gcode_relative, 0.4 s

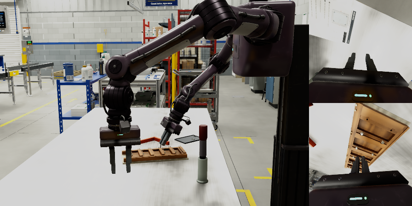R 446 -216 832, 45 9 -89, -60 77 -23, 6. L 520 483 976, 0 0 -100, 97 26 0, 31. Base. Camera 342 1362 1336, 9 -98 -19, -100 -9 -1

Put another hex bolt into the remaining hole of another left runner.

T1 G91 G1 X24.9 Y37.5 Z-6.1 A10.9 B2.9 C-8.6 S0.2
